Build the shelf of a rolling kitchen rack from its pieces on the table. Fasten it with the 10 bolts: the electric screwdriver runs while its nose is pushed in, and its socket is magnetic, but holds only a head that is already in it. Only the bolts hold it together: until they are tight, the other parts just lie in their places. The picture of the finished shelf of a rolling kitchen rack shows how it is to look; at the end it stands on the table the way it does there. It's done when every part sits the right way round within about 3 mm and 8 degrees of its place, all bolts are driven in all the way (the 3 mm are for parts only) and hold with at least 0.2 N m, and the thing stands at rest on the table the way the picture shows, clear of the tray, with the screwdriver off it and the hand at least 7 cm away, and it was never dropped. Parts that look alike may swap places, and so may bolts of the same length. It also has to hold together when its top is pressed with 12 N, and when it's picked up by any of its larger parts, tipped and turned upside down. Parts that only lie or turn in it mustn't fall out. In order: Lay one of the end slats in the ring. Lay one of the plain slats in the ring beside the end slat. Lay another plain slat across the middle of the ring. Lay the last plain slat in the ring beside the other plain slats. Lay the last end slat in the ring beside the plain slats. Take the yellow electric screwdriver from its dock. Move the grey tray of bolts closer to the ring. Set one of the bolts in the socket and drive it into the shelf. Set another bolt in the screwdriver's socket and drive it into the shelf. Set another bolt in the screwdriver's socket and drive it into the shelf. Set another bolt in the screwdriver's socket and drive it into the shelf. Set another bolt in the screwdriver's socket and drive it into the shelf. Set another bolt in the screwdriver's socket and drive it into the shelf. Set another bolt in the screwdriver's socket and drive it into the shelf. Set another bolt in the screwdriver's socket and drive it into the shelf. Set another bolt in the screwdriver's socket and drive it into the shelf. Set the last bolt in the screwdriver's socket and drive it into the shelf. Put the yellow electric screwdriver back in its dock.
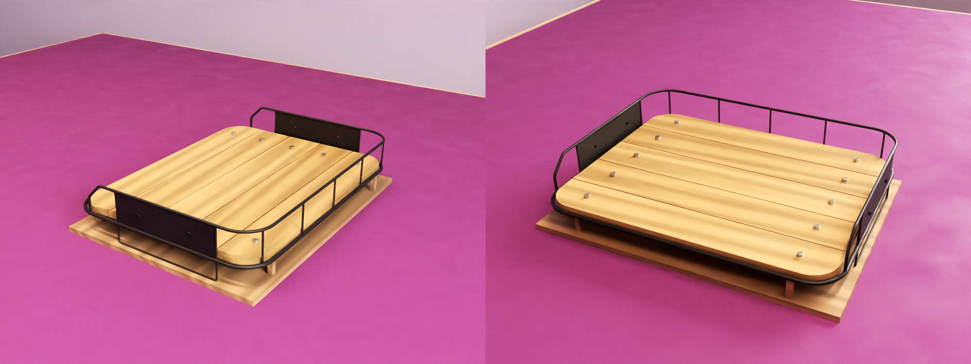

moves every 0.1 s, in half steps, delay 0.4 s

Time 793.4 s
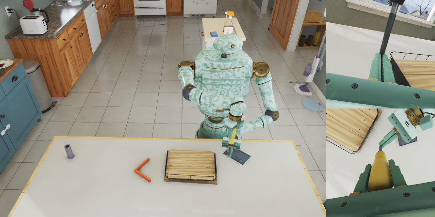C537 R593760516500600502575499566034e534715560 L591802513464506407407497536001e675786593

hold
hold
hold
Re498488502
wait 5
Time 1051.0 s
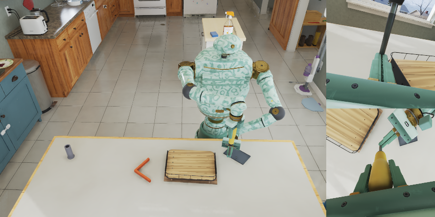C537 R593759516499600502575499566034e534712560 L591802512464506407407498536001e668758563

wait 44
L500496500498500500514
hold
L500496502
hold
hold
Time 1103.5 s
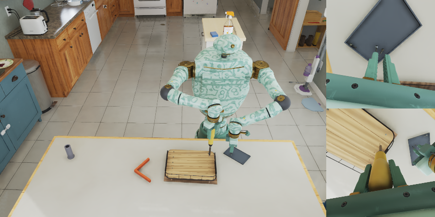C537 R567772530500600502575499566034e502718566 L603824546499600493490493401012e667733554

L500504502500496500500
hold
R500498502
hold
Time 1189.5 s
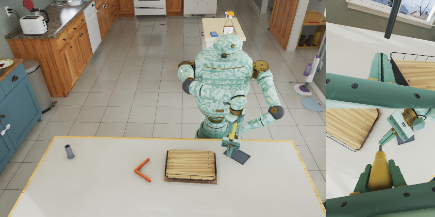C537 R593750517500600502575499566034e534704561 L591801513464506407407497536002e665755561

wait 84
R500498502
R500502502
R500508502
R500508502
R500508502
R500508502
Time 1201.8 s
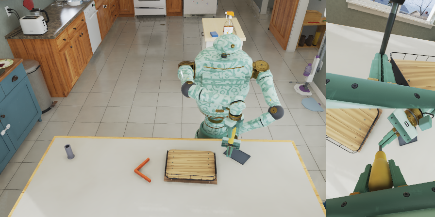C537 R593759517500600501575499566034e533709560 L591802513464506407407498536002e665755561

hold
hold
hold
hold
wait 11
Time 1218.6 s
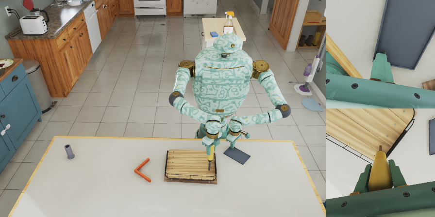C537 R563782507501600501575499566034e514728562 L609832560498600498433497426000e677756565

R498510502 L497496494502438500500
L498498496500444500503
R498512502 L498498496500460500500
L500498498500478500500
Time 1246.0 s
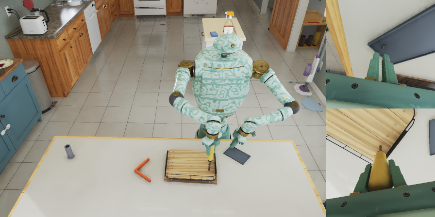C537 R563782507501600501575499566034e514728562 L604827559457590498497497400008e696759577

L498516498500502500500
L498512498500500500503
L498508500500500500503
L500504498500500500496
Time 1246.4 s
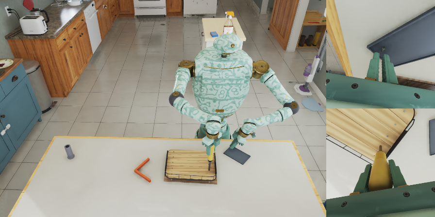C537 R563782507501600501575499566034e514728562 L604829559457591499496497400008e695760577

hold
hold
L500502500499500492500
L502502500498500482500
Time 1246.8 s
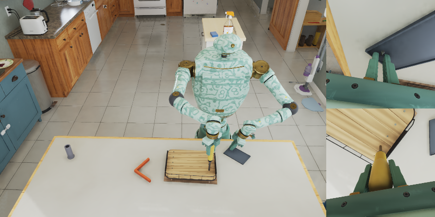C537 R563782507501600501575499566034e514728562 L604832559457590499496497400004e694761577

L506504501499500468500
L510506501497500451500
L510506497495500449500
L508504497496500461500
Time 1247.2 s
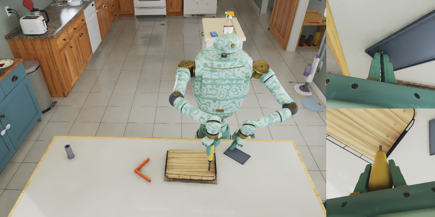C537 R563782507501600501575499566034e514728562 L605832558461592499496497400004e693761577

L506502499498500478500
R498512502
hold
hold
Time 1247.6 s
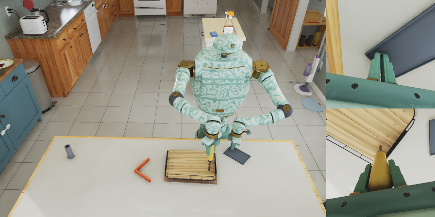C537 R563782507501600501575499566034e514728562 L607833558493600496494496400004e681758568

hold
hold
hold
hold
L500500500500500500497
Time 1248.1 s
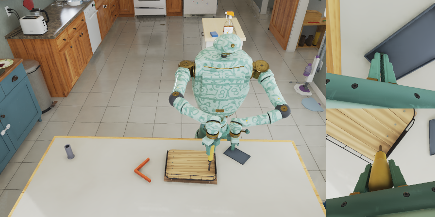C537 R563782507501600501575499566034e514728562 L608833558500600496494496400004e677757565

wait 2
L500494500
L500484500
L500472500500500500504
L500462502
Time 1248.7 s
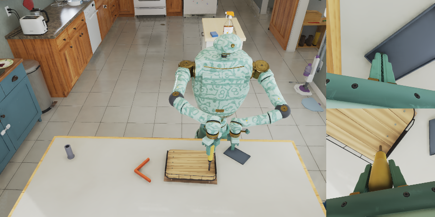C537 R563782507501600501575499566034e514728562 L608833558500600496494496400001e677757565

L500466502
L500478500
L498488498
hold
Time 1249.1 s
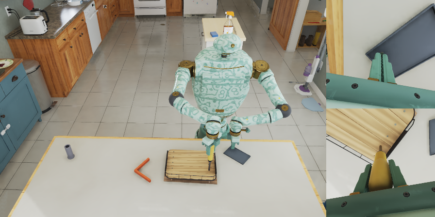C537 R563782507501600501575499566034e514728562 L608830558500600496494496400002e677755564

hold
hold
hold
hold
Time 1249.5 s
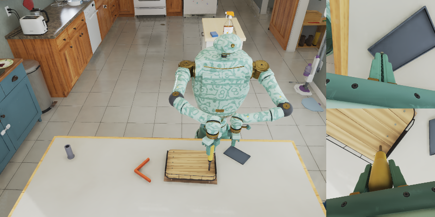C537 R563782507501600501575499566034e514728562 L608824559500600496494496400002e678752563

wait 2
L498500496498506502500
L495498489492514503500
L490494477478526504500
L485490464463540506500
L482486454453552505500
L481482446446560501500
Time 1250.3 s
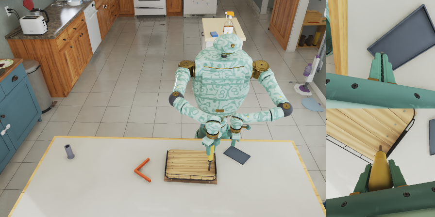C537 R563782507501600501575499566034e514728562 L608824558499600495492495400002e678752563

L479480444442560494500
L478478443439556490500
L475476447437554484500
L475476451436550480500
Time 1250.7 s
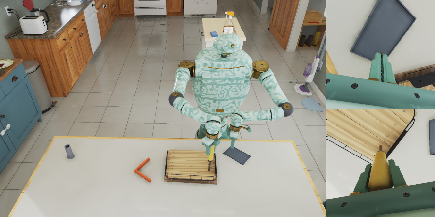C537 R563782507501600501575499566034e514728562 L605822550491596472465471411002e680753564

L477474451434544475500e481496488
L479472450433540469500
L479472450431536465500
L478474454431530463500
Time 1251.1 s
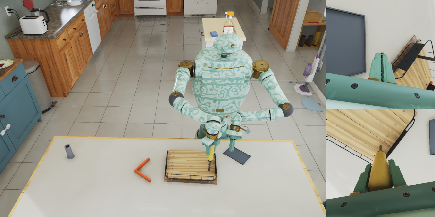C537 R563782507501600501575499566034e514728562 L600816534477573436427443462002e680753565

L480476456431522463500
L482474460435516463500e455504491
L485478468447510469500
L492484477464504478500
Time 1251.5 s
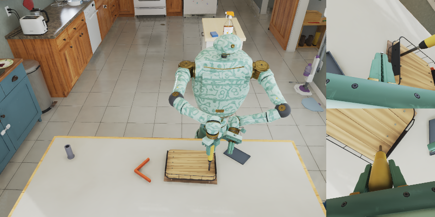C537 R563782507501600501575499566034e514729562 L595809522468541414410458513002e675753562

L497492488481502488500
hold
hold
L500500500500500500500
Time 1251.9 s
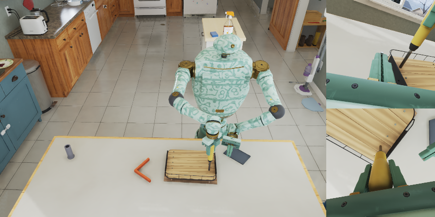C537 R563782507501600501575499566034e514729562 L591802514465509407407493535002e666754560

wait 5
R498510502
R498502502
R500490500
R500478500500500500500
R502462500
R502432500
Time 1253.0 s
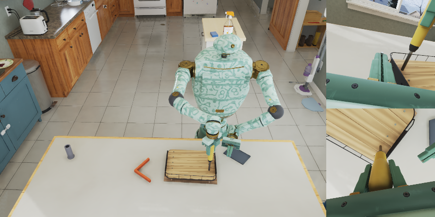C537 R563782507501600501575499566034e514729562 L591801513464505407407498536002e664754560

R502414498
R506406501
R518406506
R541422516
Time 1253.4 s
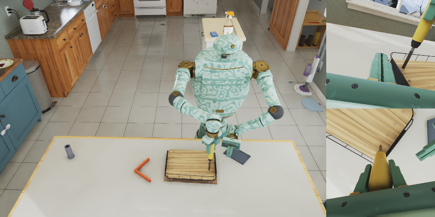C537 R563778507501600501575499566034e514726562 L591801513464506407407498536002e664754560

R564444526
R579470532
R585490535
R579496532500500502500
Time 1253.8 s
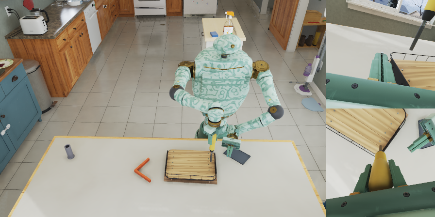C537 R565758507501600501575499566034e516714562 L591801513464505407407498536002e664754560

R568496527
R546496519
R527498511
R512498505
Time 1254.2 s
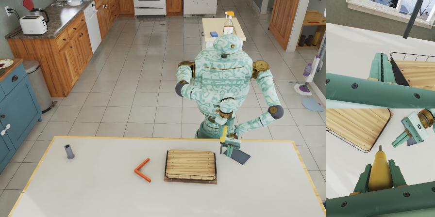C537 R579751512500600501575499566034e525708561 L591801513464505407407498536002e664754560

hold
hold
hold
hold
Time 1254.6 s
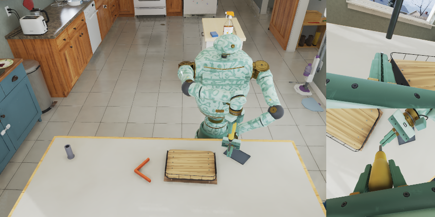C537 R592751517500600501575500566034e533707561 L591801513464505407407498536002e664754560

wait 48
R500500502
R500504502
R500508502
R500508502
R500508502
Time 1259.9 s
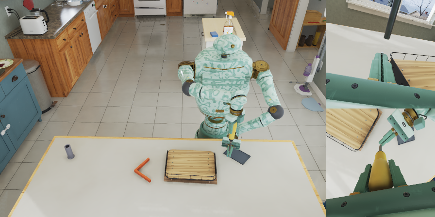C537 R593751517500600501575499566034e534707561 L591801513464505407407498536002e664754560

R502508502
R502508500
R500508500
R500508502
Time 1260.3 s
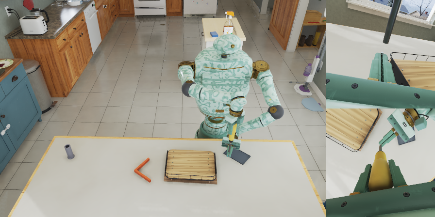C537 R593753517500600501575500566034e533708561 L591801513464506407407498536002e664754560

R500508502
R500508502
R500508502
R500506502
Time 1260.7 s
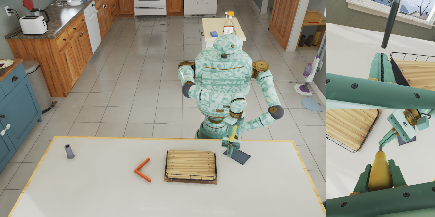C537 R593756517500600501575499566034e533710560 L591801513464506407407498536002e664754560

R500506502
R500508502500500500500 L500496502
R500508502
hold
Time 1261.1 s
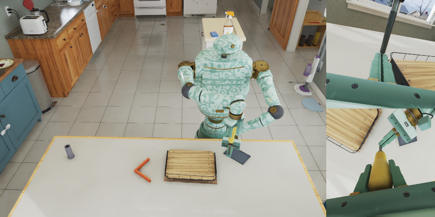C537 R593758517500600501575499566034e533712560 L591802513464506407407498536002e664754560

R500504502
R500506502
hold
hold
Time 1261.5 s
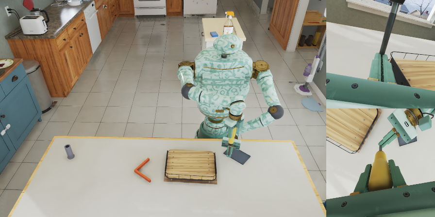C537 R593759517500600501575499566034e533712560 L591802513464506407407498536002e664754560

R500506502
hold
R500506502
hold
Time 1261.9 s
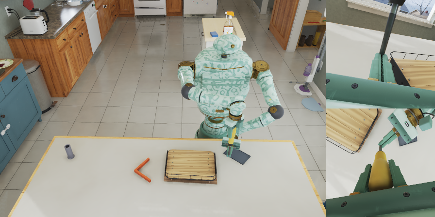C537 R593760517500600501575499566034e533713560 L591802513464506407407498536001e664754560

R500508502 L500494500498500500504
hold
hold
R502502502
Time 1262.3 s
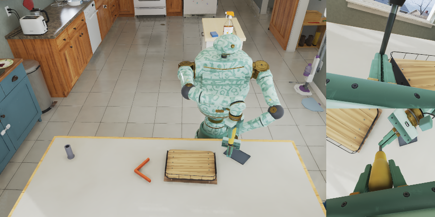C537 R593760517500600501575499566034e533713560 L591802513464506407407498536002e664754560

R502496502
hold
hold
hold
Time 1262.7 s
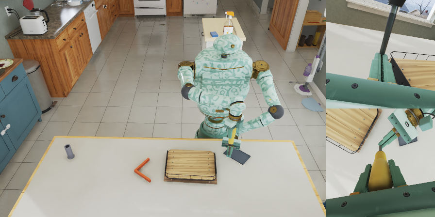C537 R593760517500600501575499566034e533713560 L591802513464507407407498536003e664754560

R500502502
Re500494502
hold
hold
hold
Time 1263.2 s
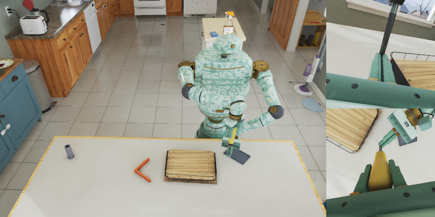C537 R593759517500600501575499566034e533712560 L591802513464506407407498536002e664754560

hold
hold
hold
hold
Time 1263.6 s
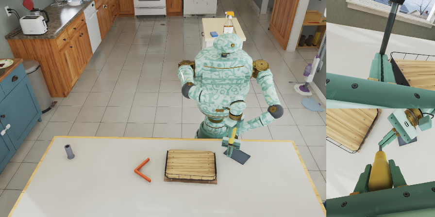C537 R593759517500600501575499566034e533711560 L591802513464506407407498536002e664753561

hold
hold
hold
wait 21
L500496502498500500514
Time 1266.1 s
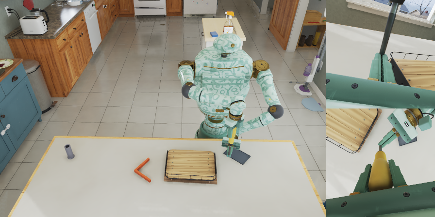C537 R593759517500600501575499566034e533711560 L591802513464506407407498536002e664753561

hold
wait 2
R500492502 L501502506
R498480502 L505500515
R490472495 L512494525504500500500
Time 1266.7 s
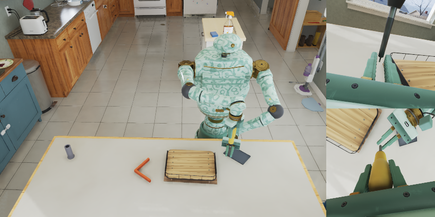C537 R593760517500600501575499566034e533712560 L591801513464506407407498536016e664753561

R472474481 L525482535512500497500
R449484467 L539468534525500490500
R430502453 L554458525548500483500e570408481
R423516444 L564452520564500478500
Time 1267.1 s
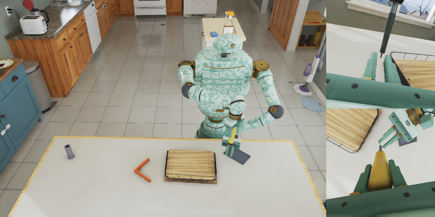C537 R593758517500600501575499566034e533711560 L591801514464506407407498536016e664754561

R423518442 L572448521569500477500e574348499
R429516447 L574446523569500475500
R434524453 L575444530571500475500
R447532463 L571442531571498477500
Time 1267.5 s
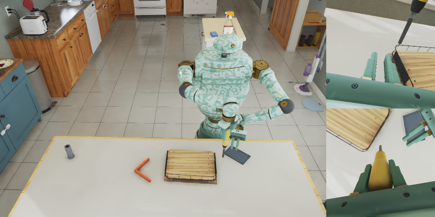C537 R580757508500600502575499566034e529711560 L602795521466534412406497535016e676743559

R474538481 L568442527566498478500
R492538495 L564442524562498478500e516416542
R498534500 L562442526560498480500e517460530
R500526502 L558448526558500482500
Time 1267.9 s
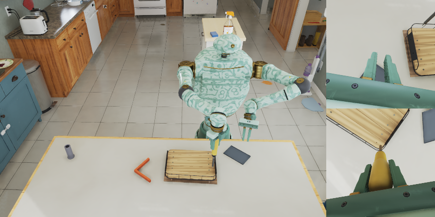C537 R566761498500600502575499566034e528715560 L616786526475574437406497534016e691710563

R502514502 L544460520544500486500
L524472517527500493500
L511484509515500495500
hold
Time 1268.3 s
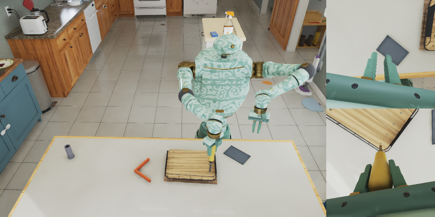C537 R563771495500600501575499566034e528720560 L633774534491598483405496531016e697692572

hold
hold
hold
hold
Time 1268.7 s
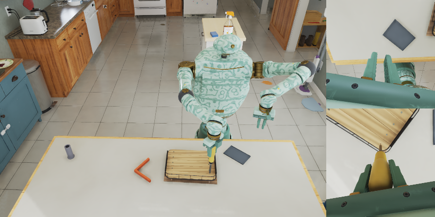C537 R563772495500600501575499566034e528722560 L638769537496600501405495530016e697689573

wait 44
R500502502
R500508502
R500510502
R500510502
R500510504
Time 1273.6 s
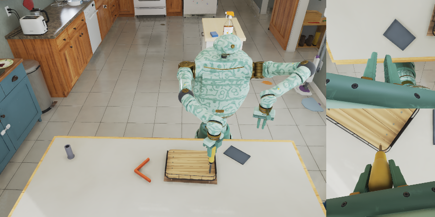C537 R563772495500600501575499566034e528722560 L638769537496600502405496530016e697689573

R500510504
R500510502
R500510502
R500508502
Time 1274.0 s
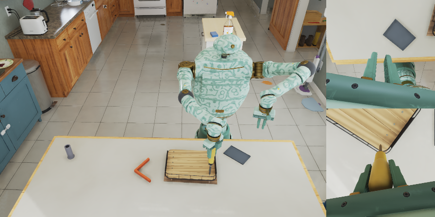C537 R563775495500600501575499566034e528723560 L638769537496600502405496530016e697689573

R500510502
R500510502
R500510502
R500512502
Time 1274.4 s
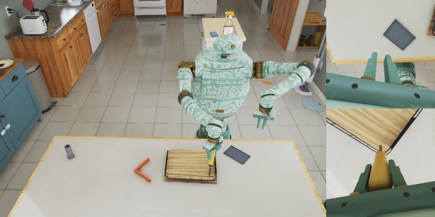C537 R563778495500600501575499566034e528725560 L638769536496600502405496530016e697689573

hold
hold
R500508502
hold
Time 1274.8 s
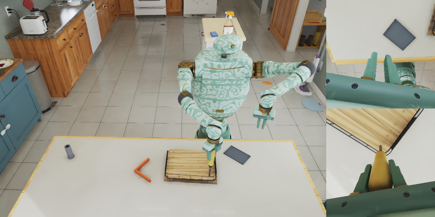C537 R563780495500600501575499566034e528726560 L638769537496600502405496530016e697689573

hold
hold
hold
Re510534503
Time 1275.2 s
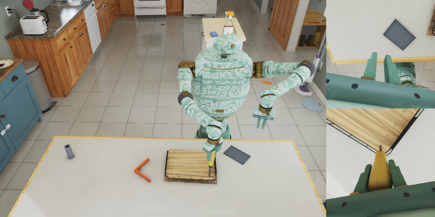C537 R563781495500600501575500566034e528726560 L638769537496600502405496530016e697689573

R498508502
R498512502
hold
hold
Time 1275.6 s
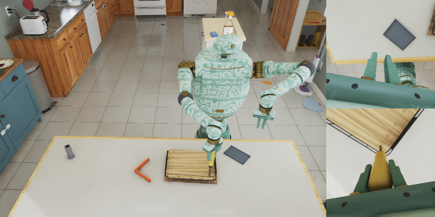C537 R563781495500600501575500566034e528726560 L638769537496600502405496530016e697689573

R500508502502500500500
R500510502
hold
hold
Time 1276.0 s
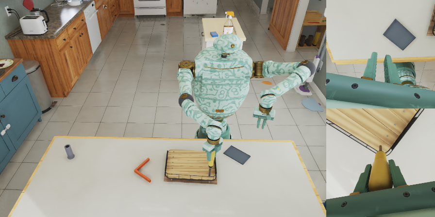C537 R563781495500600501575499566034e529730560 L638769537496600502405496530016e696689573

R498510502
hold
hold
R500512502
